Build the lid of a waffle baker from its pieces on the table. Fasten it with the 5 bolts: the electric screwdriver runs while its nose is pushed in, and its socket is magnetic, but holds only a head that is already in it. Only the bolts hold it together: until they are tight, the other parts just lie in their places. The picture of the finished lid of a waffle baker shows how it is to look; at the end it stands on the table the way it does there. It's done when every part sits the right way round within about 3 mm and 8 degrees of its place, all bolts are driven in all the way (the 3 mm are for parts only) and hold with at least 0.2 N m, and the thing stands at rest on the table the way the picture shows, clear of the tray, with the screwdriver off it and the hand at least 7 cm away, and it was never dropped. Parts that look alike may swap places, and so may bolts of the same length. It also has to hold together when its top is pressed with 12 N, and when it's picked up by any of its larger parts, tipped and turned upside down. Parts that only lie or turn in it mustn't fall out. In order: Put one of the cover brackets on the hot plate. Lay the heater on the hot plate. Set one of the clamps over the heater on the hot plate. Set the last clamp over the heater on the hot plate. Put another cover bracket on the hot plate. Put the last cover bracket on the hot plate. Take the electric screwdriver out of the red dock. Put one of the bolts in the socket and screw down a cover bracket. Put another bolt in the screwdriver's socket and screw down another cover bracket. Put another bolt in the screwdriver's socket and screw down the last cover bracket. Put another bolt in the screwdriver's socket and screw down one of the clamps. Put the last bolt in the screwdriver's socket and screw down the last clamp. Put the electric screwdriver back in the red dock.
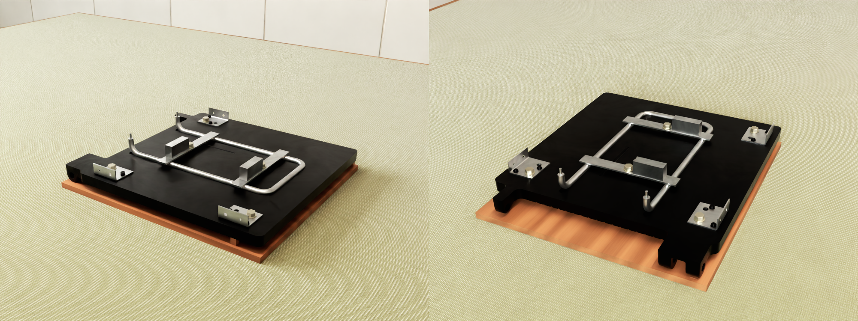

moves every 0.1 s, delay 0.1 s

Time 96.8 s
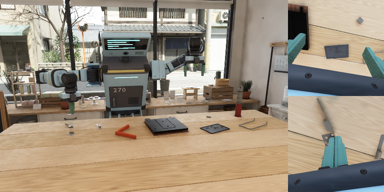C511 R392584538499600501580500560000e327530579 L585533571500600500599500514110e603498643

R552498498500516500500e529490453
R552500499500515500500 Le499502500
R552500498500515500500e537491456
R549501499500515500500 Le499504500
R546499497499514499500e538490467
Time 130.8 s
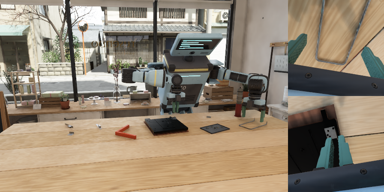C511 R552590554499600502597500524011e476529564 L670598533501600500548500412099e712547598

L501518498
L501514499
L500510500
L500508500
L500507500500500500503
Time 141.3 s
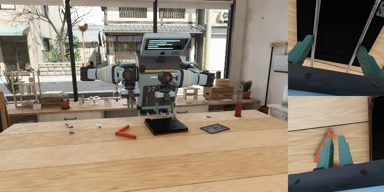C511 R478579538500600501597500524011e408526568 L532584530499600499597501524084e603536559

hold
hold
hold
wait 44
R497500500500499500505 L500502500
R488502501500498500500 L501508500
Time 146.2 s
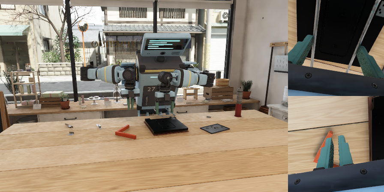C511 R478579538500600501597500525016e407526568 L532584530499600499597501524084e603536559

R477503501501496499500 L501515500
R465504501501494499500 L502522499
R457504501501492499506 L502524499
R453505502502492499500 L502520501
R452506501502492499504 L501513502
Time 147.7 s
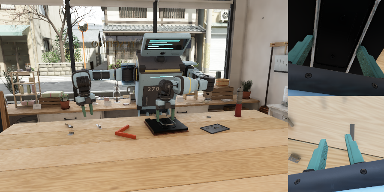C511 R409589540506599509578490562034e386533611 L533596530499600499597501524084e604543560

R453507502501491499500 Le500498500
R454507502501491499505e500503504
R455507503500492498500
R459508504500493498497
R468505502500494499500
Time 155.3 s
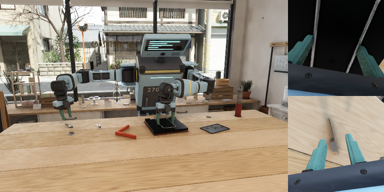C511 R376594543508599513563485576036e386534613 L533601530499600500597501524084e604546560

L501503501
L500500500
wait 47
L500500500500500500514
L500500500500500500511
hold
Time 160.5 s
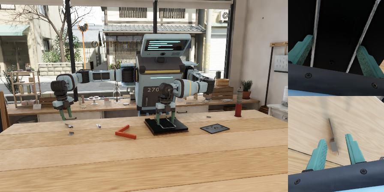C511 R376594543508599513563485576036e386534613 L533601530499600500597500524090e604547560

hold
L500499500
L501492501
L501483501
L501479500
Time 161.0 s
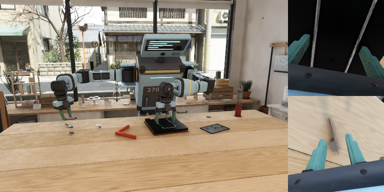C511 R376594543508599513563485576036e386534613 L533597531499600500597501524095e604545560

L500480499
L500487499
hold
L500500500
L500500500
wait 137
L500501500500500500505
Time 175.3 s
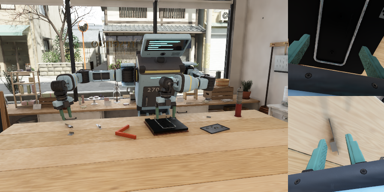C511 R376594543508599513563485576036e386534613 L533592530499600500597500524095e604542560

L501508496
L502515493499499500500
L502517493
L501515495
L500513497
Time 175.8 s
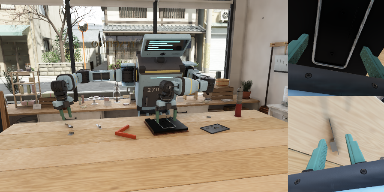C511 R376594543508599513563485576036e386534613 L534598528499600500597501525100e604546560

L499510499500500500503
L499506500
L500502501500500500495
hold
L500501500500500501460
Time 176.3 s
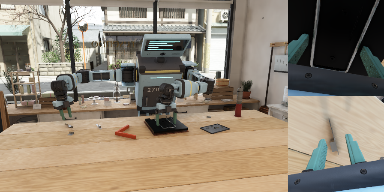C511 R376594543508599513563485576036e386534613 L534601527500600500597500525098e604547560

L500501500500500501460
L500501500500500500460
L500501500500500500490
L500501500500500500490
L500501500500500500490
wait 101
L500500501
L499498503
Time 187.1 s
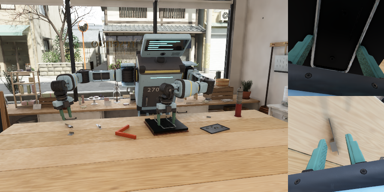C511 R376594543508599513563485576036e386534613 L534601527499600500597501525084e604547560

L499498503501500501500
L499499502
L500502500
hold
L500502499e500497500
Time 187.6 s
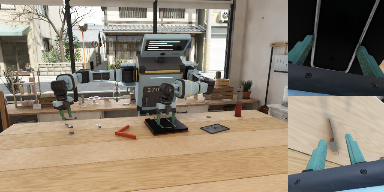C511 R376594543508599513563485576036e386534613 L534601528499600501597501525084e604548560

L500503499
L500500500
hold
hold
hold
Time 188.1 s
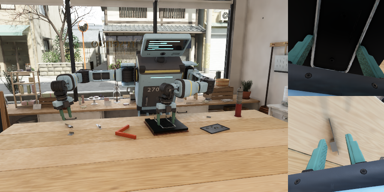C511 R376594543508599513563485576036e386534613 L533601528499600501597501525084e604547560

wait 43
L500500500500500500514
L500500500500500500511
hold
hold
L500497500
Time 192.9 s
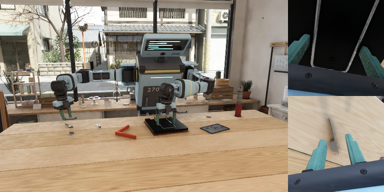C511 R376594543508599513563485576036e386534613 L534601528499600501597501525095e604547560

L500489499
L500481499
L500478500
L500481501
L500490501
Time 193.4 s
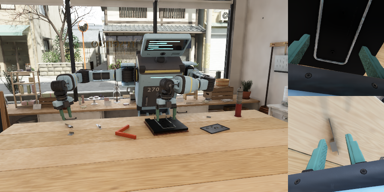C511 R376594543508599513563485576036e386534613 L534592528499600501597501525095e604543560

L500497500
hold
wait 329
R500500500500500500490
R500505500499500501500
R500511500497500502479
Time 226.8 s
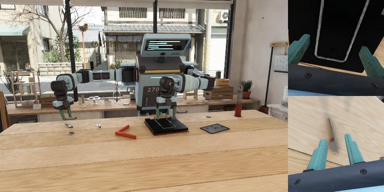C511 R376594543508599512563485576027e386534613 L534591528499600501597501525095e604542560

R500516501496500503500
R499519500496500503500
R499517500497500503500
R499513500498500502500
R500510500
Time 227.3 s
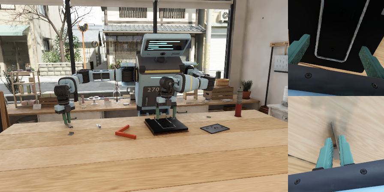C511 R376604543503600506564493577013e385534616 L534591528499600501597501525095e604542560

R500508500500500500503
R500505500
R500502500500500500496
hold
hold
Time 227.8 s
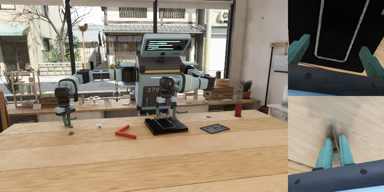C511 R376606543503600506564493577011e386534615 L534591528499600501597501525095e604542560

R500500500500500500489
hold
hold
hold
hold
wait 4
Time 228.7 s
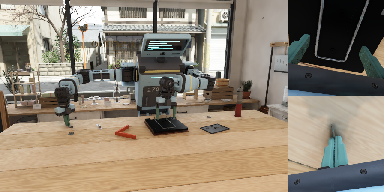C511 R376606543503600506564493577000e386534615 L534591528499600501597501525095e604542560

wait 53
L500499500
R500493500 L500493500
R500483500 L500484500500502500490
R505471499500498499500 L501480500501510503500
R511463499501496498500 L502481500502519507485
R525467498503491496500 L503484499503526510500
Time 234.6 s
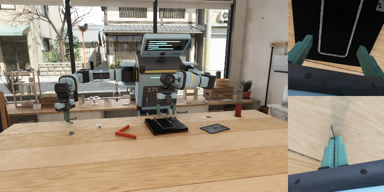C511 R377597543504600506562493578000e385534616 L534585528496600502599504515079e605540559

R539477496504486494500 L502487500502530511488
R547486495504483492500 L501488499501530512500
R549489495504481491500 L501487499500531513489
R549491495504482491500 L502487499499530513500
R550492494504482490500 L503488499497530514490
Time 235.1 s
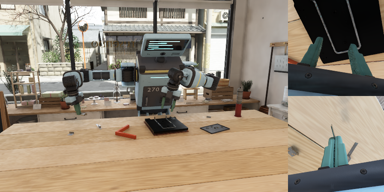C511 R402586540514598516532480592000e386533609 L535576528476596513586527456050e611542561

R550492494503482490500 L503488499496530515500
R550491494502482489500 L503488498495529515493e508503502
R550491495502483489500 L502487498494529515500
R548491494502483489500e509499474 L501486499493528516494
R549490494501483488500 L502487499492527516500
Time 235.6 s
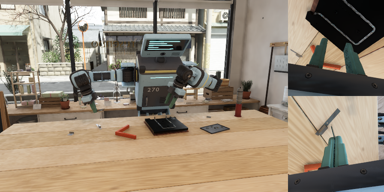C511 R427582537525593526499473596000e389535598 L536570527461589521544539419027e615544562

R550490493501484488500 L503487499490527517497
R550492494501484487500e513500472 L503488500489526518500
R551492495500484487500 L502486499489526518500
R551491496499484487500 L502486499488525518500
R550492496499484486500 L502485500486524519500
